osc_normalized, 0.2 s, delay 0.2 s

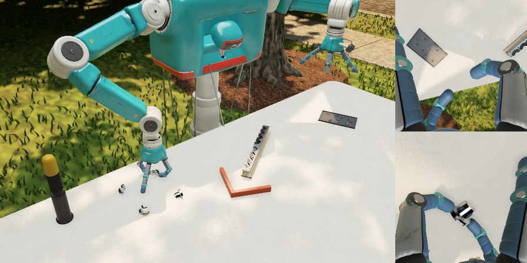R 249 -407 0, 0 0 -100, 81 58 0, 28, tips 0 -21 111, 91 0 113, 0 20 111, -91 0 113. L 377 270 264, 1 0 -100, 48 -88 0, 37, tips 0 25 111, 95 0 110, 0 -25 111, -96 0 109. Base. Camera 1056 -825 734, -68 50 -53, 59 81 0

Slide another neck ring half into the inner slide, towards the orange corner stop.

[-0.004, 0.003, 0.126, 0.000, 0.000, 0.000, 0.79, 0.000, 0.000, 0.000, 0.000, 0.000, 0.000, 0.000, -0.007, 0.000, -0.008, 0.000, -0.007, 0.000, 0.000, 0.000, 0.000, 0.000, 0.000, 0.42, 0.000, 0.000, 0.000, 0.000, 0.000, 0.000, 0.000, 0.000, 0.000, 0.000, 0.000, 0.000, 0.000, 0.000, 0.000]
